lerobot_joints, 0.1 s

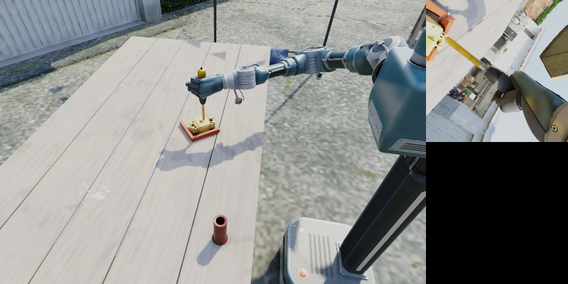R joints 46 51 -55 101 -7 -25 -21, 702 -200 978, 94 -35 -6, 34 93 -10, 0, tips 10 51 119, 19 38 118, 6 39 72, -10 40 71, -22 38 68. Torso joints 663. Base. Camera 422 677 1538, 15 -71 -69, -98 -20 -1
{"j1.pos": 45.5, "j2.pos": 51.4, "j3.pos": -55.4, "j4.pos": 100.7, "j5.pos": -6.8, "j6.pos": -25.0, "j7.pos": -21.1, "grip.pos": 0, "thumb_x.pos": 9.6, "thumb_y.pos": 50.7, "thumb_z.pos": 119.2, "index_x.pos": 19.5, "index_y.pos": 37.5, "index_z.pos": 117.7, "middle_x.pos": 6.2, "middle_y.pos": 39.3, "middle_z.pos": 72.3, "ring_x.pos": -10.0, "ring_y.pos": 39.8, "ring_z.pos": 71.0, "little_x.pos": -22.3, "little_y.pos": 37.9, "little_z.pos": 68.4, "t1.pos": 662.7, "forward.pos": 0.0, "left.pos": 0.0, "turn_left.pos": 0.0}

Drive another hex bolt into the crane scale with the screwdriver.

{"j1.pos": 44.2, "j2.pos": 50.9, "j3.pos": -54.6, "j4.pos": 100.2, "j5.pos": -8.0, "j6.pos": -24.6, "j7.pos": -20.6, "grip.pos": 0, "thumb_x.pos": 18.3, "thumb_y.pos": 72.4, "thumb_z.pos": 108.2, "index_x.pos": 21.4, "index_y.pos": 26.9, "index_z.pos": 109.6, "middle_x.pos": 6.7, "middle_y.pos": 39.6, "middle_z.pos": 68.7, "ring_x.pos": -10.4, "ring_y.pos": 40.1, "ring_z.pos": 66.8, "little_x.pos": -20.9, "little_y.pos": 39.2, "little_z.pos": 59.7, "t1.pos": 662.8, "forward.pos": 0.0, "left.pos": 0.0, "turn_left.pos": 0.0}
